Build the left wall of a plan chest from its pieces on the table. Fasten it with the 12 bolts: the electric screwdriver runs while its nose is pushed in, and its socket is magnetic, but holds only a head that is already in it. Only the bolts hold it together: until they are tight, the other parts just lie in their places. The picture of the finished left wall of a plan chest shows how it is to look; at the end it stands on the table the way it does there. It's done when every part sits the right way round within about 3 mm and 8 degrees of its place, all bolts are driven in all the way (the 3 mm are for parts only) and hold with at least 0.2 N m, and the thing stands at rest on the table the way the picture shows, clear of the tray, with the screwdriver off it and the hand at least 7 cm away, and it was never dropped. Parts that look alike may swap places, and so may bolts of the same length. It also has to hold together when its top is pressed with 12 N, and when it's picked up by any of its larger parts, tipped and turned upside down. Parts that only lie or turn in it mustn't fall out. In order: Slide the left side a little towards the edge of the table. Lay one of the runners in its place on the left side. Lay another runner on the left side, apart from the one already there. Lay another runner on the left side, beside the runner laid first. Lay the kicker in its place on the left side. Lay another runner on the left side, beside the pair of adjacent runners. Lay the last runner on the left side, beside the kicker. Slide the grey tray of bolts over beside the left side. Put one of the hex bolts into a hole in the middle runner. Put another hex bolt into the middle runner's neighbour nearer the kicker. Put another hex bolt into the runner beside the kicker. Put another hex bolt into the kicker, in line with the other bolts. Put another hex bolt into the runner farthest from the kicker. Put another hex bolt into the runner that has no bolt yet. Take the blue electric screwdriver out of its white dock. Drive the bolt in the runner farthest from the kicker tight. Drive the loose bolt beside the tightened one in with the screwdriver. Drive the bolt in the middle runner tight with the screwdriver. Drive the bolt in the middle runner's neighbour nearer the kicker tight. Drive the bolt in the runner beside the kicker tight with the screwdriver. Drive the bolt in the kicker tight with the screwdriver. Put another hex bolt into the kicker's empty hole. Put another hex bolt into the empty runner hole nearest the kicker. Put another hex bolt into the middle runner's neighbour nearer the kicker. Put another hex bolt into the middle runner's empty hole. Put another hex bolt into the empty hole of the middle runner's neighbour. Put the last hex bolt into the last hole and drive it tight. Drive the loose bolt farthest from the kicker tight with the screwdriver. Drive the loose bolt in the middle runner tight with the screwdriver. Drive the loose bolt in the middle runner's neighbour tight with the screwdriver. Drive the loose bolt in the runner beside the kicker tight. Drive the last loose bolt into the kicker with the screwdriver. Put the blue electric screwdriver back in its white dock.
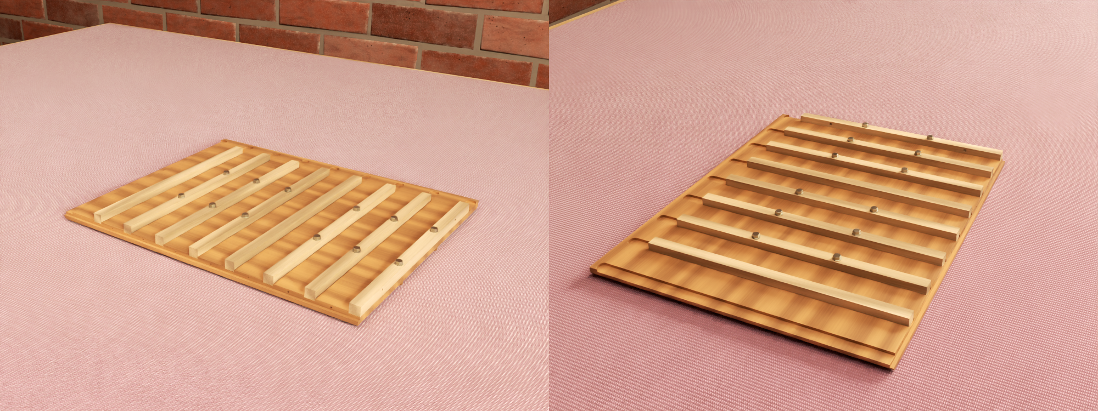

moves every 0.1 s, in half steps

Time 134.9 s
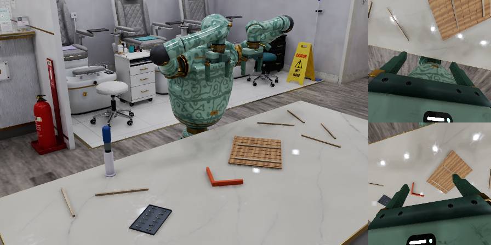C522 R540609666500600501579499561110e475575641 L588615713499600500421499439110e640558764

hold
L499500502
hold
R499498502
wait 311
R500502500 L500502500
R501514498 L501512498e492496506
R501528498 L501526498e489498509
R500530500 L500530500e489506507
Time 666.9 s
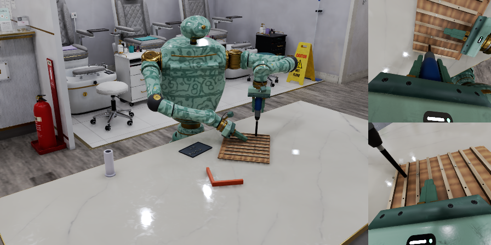C522 R581692676586547480477499403000e465648694 L595661691499600498403499523034e646609744

hold
hold
hold
hold
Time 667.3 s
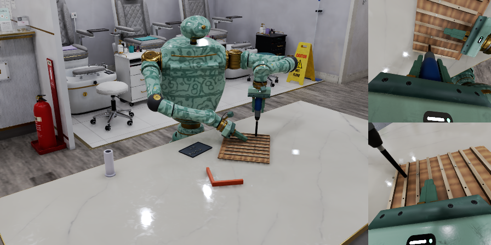C522 R581692676586547480477499403000e465648694 L595661691499600498403499523034e646609744

hold
L503514499
hold
L502512501
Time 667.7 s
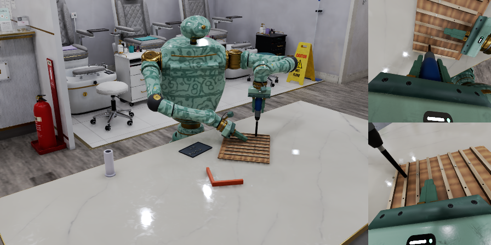C522 R581692676586547480477499403000e465648694 L596661691499600498403499523034e646609744

L500500500
L500486500
L500476500
L501464498
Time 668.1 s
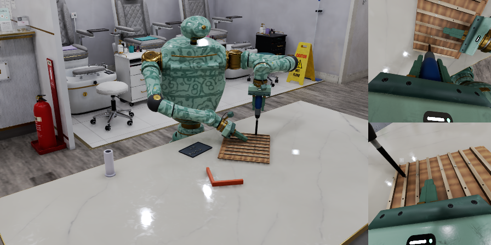C522 R581692675586547480477499403000e464648694 L596657691498600499403499523034e646608744

L498458493
L497462491
L500472494
L503480499
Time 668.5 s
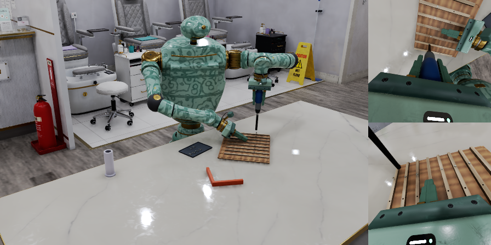C522 R581692675586547480477499403000e465648694 L595650690499600499403499523034e645605743

hold
L501496498
hold
hold
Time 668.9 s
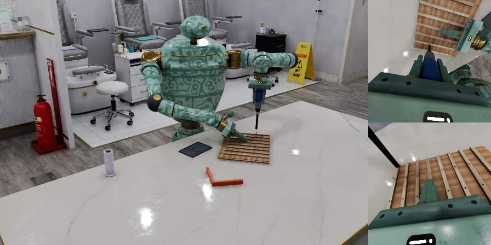C522 R581692675586547480477499403000e465648694 L595649690498600499403499523034e645604743

hold
hold
hold
hold
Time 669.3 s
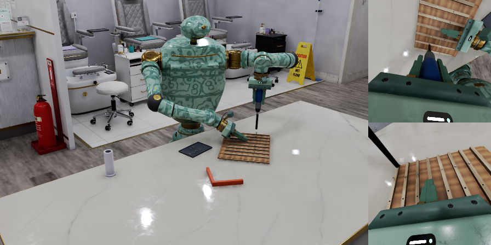C522 R581692675586547479477499403000e465648694 L595649690499600499403499523034e645604743

hold
hold
hold
hold
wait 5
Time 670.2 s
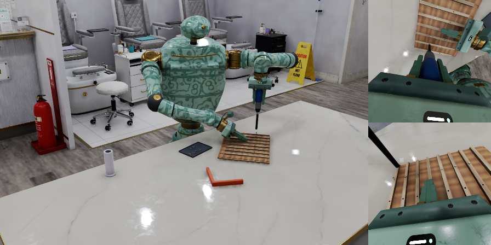C522 R581692675586547479477499403000e465648694 L595649690498600499403499523034e645604743

hold
hold
hold
hold
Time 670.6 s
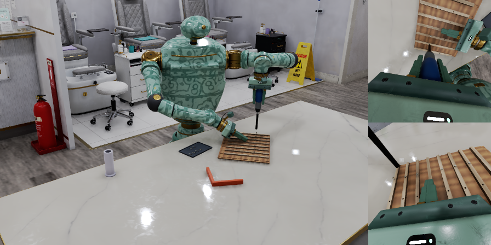C522 R581692675586547479477499403000e465648694 L595649690499600499403499523034e645604743

L502510501
L503526503503500499500
L503532505
L501528504
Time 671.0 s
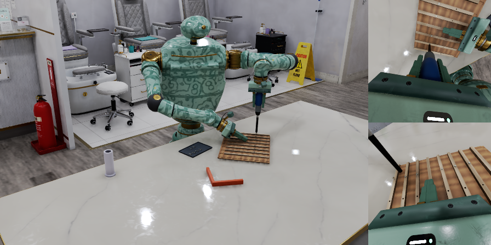C522 R581692675586547480477499403000e464648694 L596655690499600500403499523034e645606743

L499516502
L500506500
hold
hold
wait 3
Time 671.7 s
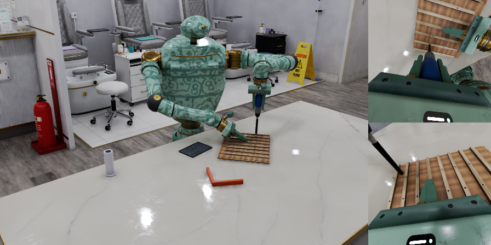C522 R581692675586547480477499403000e465648694 L596656691499600500403499523034e646607743

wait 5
L501504498
L499508497
L498512499
L500512500
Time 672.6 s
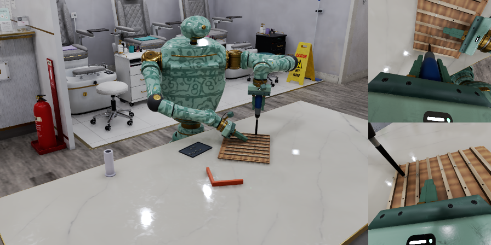C522 R581692675586547480477499403000e465648694 L595658691499600500403499523034e645608743

L503512499
L501512498
L500512500
L500516500
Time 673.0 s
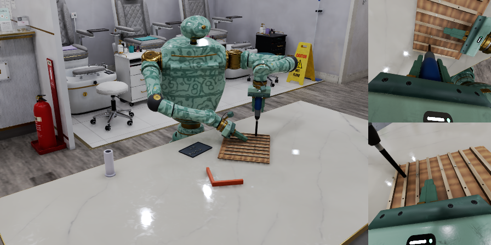C522 R581692676586547479477499403000e465648694 L595660691499600499403500523034e646609743

hold
hold
L500510500
hold
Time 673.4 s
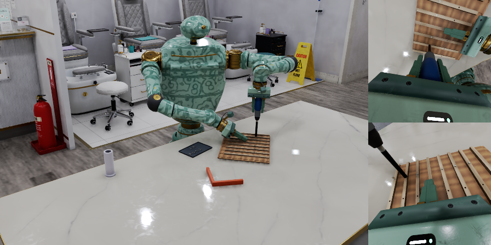C522 R581692676586547479477499403000e465648694 L595661690499600499403500523034e646609743

L502510501
L502512501
hold
L500512500
